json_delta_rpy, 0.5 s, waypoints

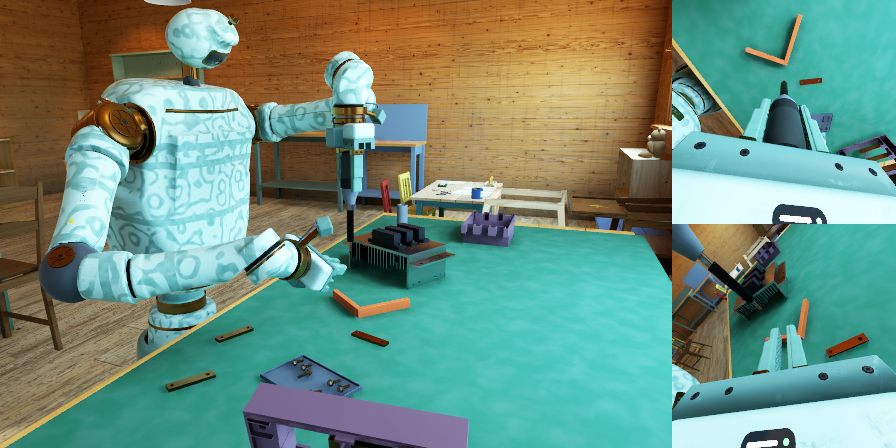R 506 -120 147, 19 92 -34, 86 -32 -39, 9. L 499 -33 292, 0 0 -100, 81 -59 0, 37. Base. Camera 880 -937 445, -40 88 -23, 91 41 -1

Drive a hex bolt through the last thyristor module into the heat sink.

{"right": {"position": {"x": 16.9, "y": -50.4, "z": -24.5}, "rotation": {"roll": -17.8, "pitch": 33.4, "yaw": -28.3}, "grip": 0.09}, "left": {"position": {"x": -6.4, "y": 111.6, "z": 4.2}, "rotation": {"roll": 0.1, "pitch": 0.2, "yaw": 0.0}, "grip": 0.25}, "base": {"forward": 0.0, "left": 0.1, "turn_left": 0.0}}
